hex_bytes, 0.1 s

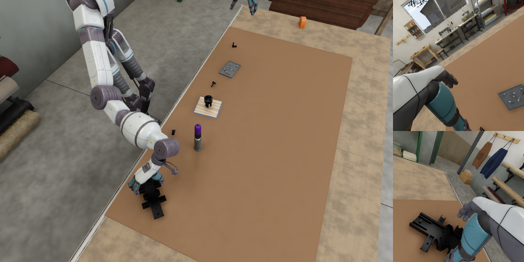R -226 1187 558, -1 100 0, -92 -1 -38, 100, tips 21 -2 153, 33 118 154, 9 118 154. L 290 957 1669, 0 100 0, -91 0 41, 119, tips 21 14 152, 30 -130 154, 6 -130 154. Base. Camera 2033, 0 80 59, 100 0 0

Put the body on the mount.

80E7FF819800800800291800800800800800800800800800800800800800800800000800800800800800800800800800800800800
